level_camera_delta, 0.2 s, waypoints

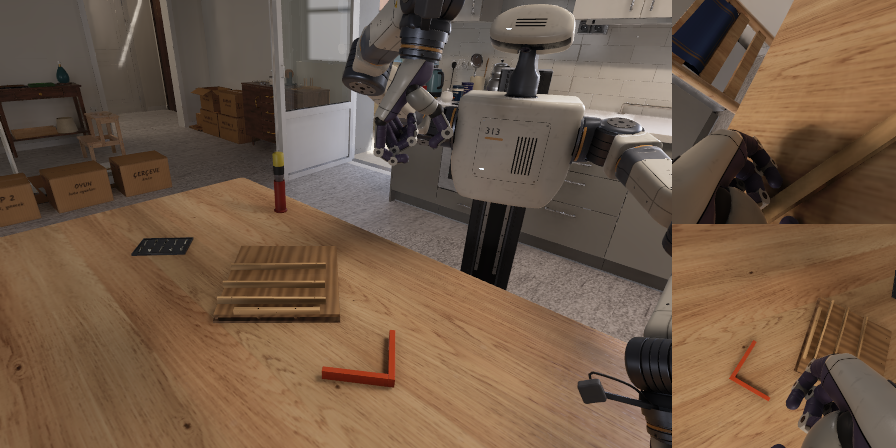R 130 159 569, 48 86 -18, -85 51 14, 20, tips 17 22 106, 17 71 108, 7 43 74, -10 40 66, -21 39 60. L 414 568 269, 0 100 -1, 2 1 100, 15, tips 17 -26 106, 17 -68 107, 6 -43 74, -10 -40 66, -21 -39 59. Base. Camera 564, 1 43 90, 100 -1 0

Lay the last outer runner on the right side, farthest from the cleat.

R500500499500500500501t500500500i500500500m500500499l500500500 L500504501500500500494t500496499i500503499m500500500r500500500l500500500 B500500500
